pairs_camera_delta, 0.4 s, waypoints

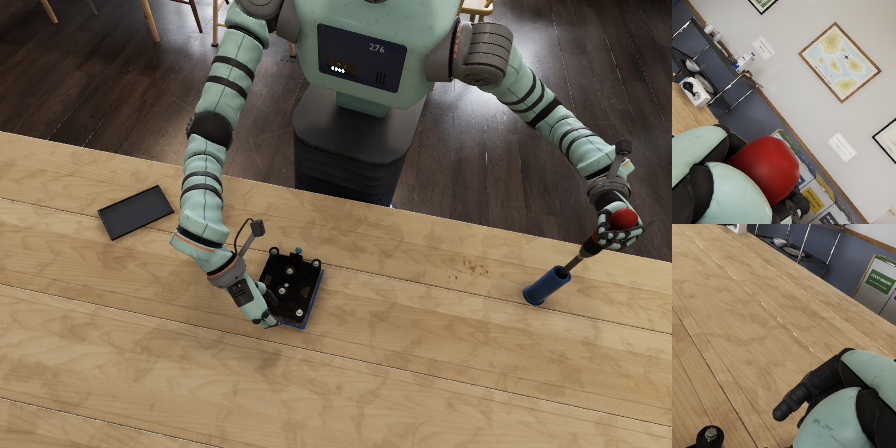R -112 159 714, 35 38 86, 32 81 -49, 15, tips 13 20 105, 13 58 105, 6 37 62. L 431 19 621, -82 35 -45, -54 -75 38, 0, tips 12 -39 100, 18 -39 104, 4 -38 102. Base. Camera 1554, 7 -54 -84

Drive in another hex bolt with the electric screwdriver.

R: position x=+0 y=+0 z=+0 grip=-1 thumb thumb_x=+0 thumb_y=+0 thumb_z=-1 index index_x=+0 index_y=+0 index_z=+0 middle middle_x=+0 middle_y=+0 middle_z=+0 | L: position x=-9 y=-23 z=-37 rotation rx=+0.1 ry=+0.6 rz=+0.9 thumb thumb_x=+6 thumb_y=-24 thumb_z=-14 index index_x=-3 index_y=+27 index_z=-19 middle middle_x=+0 middle_y=+7 middle_z=-4 | base forward=+0 left=+0 turn_left=+0.0
